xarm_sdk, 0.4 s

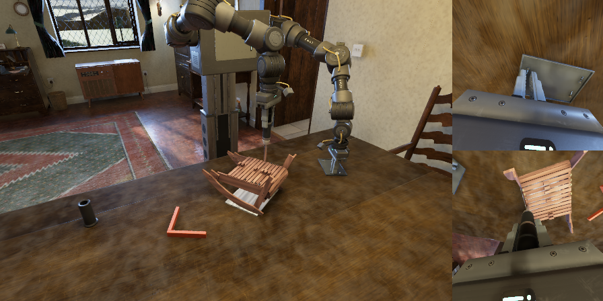R 522 -57 298, 0 1 -100, 50 -87 0, 31. L 570 289 20, 0 0 -100, -89 45 0, 9. Base. Camera 1287 -552 657, -81 34 -47, 40 92 -2
right.set_servo_cartesian([522.5, -56.9, 297.8, -179.7, -0.3, 29.8])
right.set_gripper_position(237)
left.set_servo_cartesian([569.6, 289.4, 20.0, -179.9, 0.1, -116.9])
left.set_gripper_position(73)
base.move(0.0, 0.0, 0.0)

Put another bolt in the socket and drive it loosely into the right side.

right.set_servo_cartesian([522.6, -56.8, 295.0, -179.7, -0.3, 29.8])
right.set_gripper_position(0)
left.set_servo_cartesian([570.0, 290.3, 15.8, -179.9, 0.1, -116.9])
left.set_gripper_position(79)
base.move(0.0, 0.1, 0.0)
